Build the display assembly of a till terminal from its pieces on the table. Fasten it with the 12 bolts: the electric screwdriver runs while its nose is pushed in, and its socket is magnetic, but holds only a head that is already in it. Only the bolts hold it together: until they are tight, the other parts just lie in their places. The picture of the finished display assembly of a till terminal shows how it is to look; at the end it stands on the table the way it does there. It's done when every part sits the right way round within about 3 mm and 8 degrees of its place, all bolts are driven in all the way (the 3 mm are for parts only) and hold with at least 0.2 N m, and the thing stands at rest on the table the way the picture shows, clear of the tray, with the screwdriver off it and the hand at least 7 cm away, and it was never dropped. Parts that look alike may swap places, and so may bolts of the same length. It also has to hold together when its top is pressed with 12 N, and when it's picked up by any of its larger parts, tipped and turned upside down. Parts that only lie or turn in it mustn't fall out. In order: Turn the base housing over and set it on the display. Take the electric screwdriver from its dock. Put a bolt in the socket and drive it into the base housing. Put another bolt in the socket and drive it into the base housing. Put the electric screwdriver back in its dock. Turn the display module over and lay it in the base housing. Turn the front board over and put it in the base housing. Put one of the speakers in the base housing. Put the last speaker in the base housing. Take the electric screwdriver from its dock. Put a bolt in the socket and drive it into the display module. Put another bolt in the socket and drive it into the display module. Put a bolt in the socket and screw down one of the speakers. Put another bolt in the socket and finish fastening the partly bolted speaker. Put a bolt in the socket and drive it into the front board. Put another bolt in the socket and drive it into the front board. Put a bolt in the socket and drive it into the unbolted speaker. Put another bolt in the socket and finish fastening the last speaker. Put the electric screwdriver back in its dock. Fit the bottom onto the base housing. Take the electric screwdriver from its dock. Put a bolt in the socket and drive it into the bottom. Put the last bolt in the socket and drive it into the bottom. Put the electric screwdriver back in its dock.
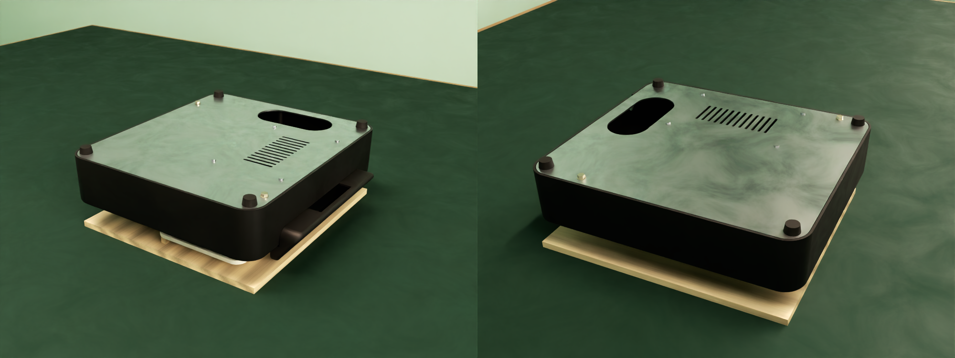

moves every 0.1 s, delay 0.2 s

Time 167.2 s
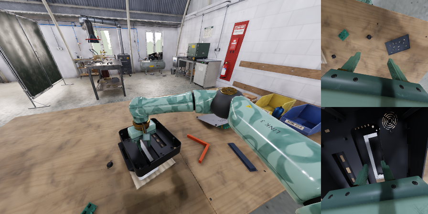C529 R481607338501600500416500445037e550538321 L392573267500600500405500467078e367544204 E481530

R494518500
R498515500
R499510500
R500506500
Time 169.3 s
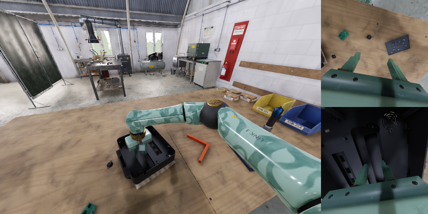C529 R476621338500600500417500445037e544548320 L392573267500600500405500467078e366544204 E481530

hold
hold
Re501507500
hold
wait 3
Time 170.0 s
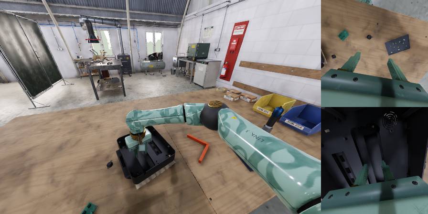C529 R476621338500600500417500445037e544549320 L392573267500600500405500467078e366544204 E481530

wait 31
R501504499
R502503499
R502503498
R503502498
R504502499
hold
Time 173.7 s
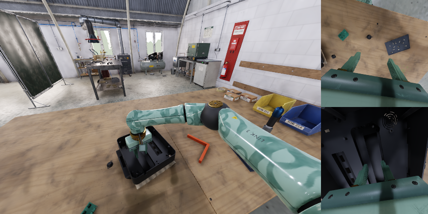C529 R476621338500600500416500445037e545549320 L392573267500600500405500467078e367544204 E481530

R503502501
hold
R502502502
R501501502
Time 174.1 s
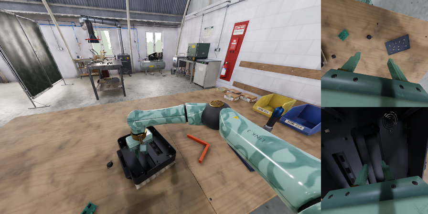C529 R477621338500600500417500445037e545548320 L392573267500600500405500467078e367544204 E481530

R500501502
R500502502
R499502502
hold
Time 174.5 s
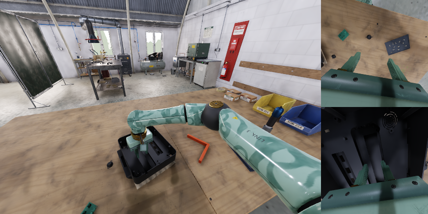C529 R477621339500600499417500445037e545549320 L392573267500600500405500467078e367544204 E481530

R498502501500501500500
hold
R498502500
R498502499
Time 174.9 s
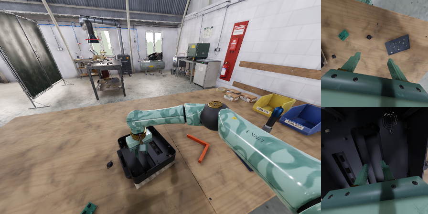C529 R477621339501600500416501445037e544549320 L392573267500600500405500467078e366544204 E481530

hold
R498502498
R499501498
hold
R499501499
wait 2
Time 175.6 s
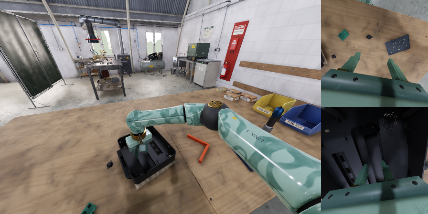C529 R477621338501600500416501445037e544549320 L392573267500600500405500467078e366544204 E481530

hold
hold
Re504518499
hold
R500501499
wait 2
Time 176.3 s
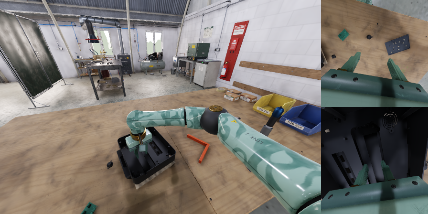C529 R477621338501600500416501445037e545553320 L392573267500600500405500467078e367544204 E481530

hold
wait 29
R500502499500500500490
hold
hold
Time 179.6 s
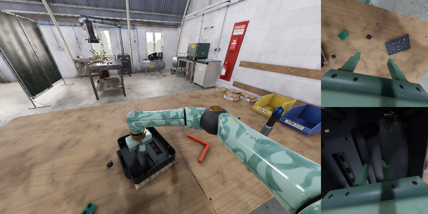C529 R477621339501600500416501445036e545553320 L392573267500600500405500467078e367544204 E481530

R501501500
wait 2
R501501500500500500503
R501501500500500500503
R500501499500500500496
hold
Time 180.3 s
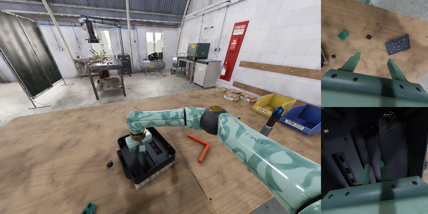C529 R477622339501600500416501445030e545553320 L392573267500600500405500467078e367544204 E481530

hold
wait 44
R501498500
R500494500
R500484499
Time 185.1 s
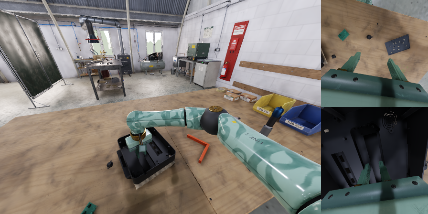C529 R477622338501600500416501445026e545553320 L392573267500600500405500467078e367544204 E481530

R501473497500500500505
R503462498
R505456499
R513459500500499500500
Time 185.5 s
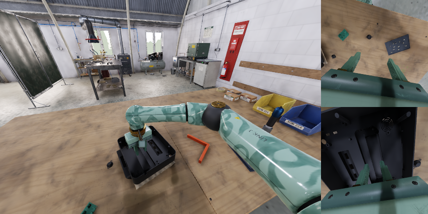C529 R477613338501600500416501445031e546549320 L392573267500600500405500467078e367544204 E481530

R522465501500498500504
R535473502499497500500
R545480503499497500503
R551486503500496500500
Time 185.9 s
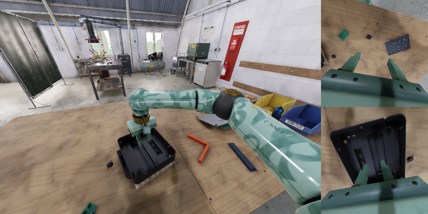C529 R484597338500600500417500444035e552539321 L392573267500600500405500467078e367544204 E481530

R552488503500496499504
R552487503499496499500
R552487504499496499503
R553487505499496500500
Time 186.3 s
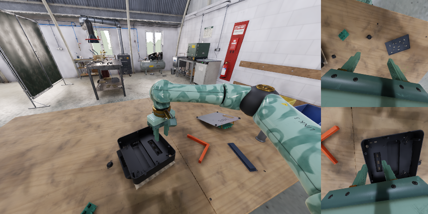C529 R505591340500600501421500439042e572536320 L392573267500600500405500467078e367544204 E481530

R553485504499496500503
R553485504500496499500
R553485505500496499504
R552486505500496499500
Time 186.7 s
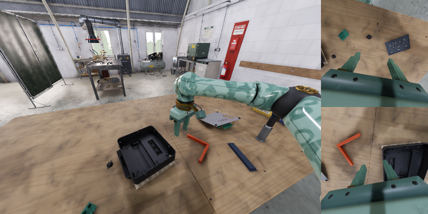C529 R526585341499600500424500435048e591534314 L392573267500600500405500467078e366544204 E481530

R552486505500495500503
R553486504499495500500
R555486504499496499503
R554487503500496499500
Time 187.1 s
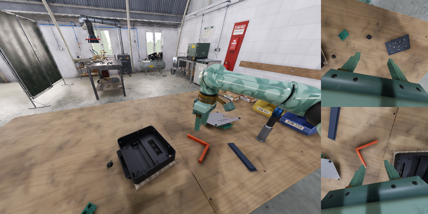C529 R548579344499600501429500430055e607535304 L392573267500600500405501467078e367544204 E481530

R551488502500496499504
R551488503500496499500
R552488505500496499503
R554487505500496500500
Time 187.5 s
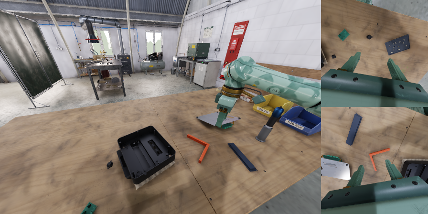C529 R570574345499600500433500425062e617536294 L391573267500600500405500467078e366544204 E481530

R555486504500496500504
R554486505500496499500
R554486506500496499503
R553486505500496499500
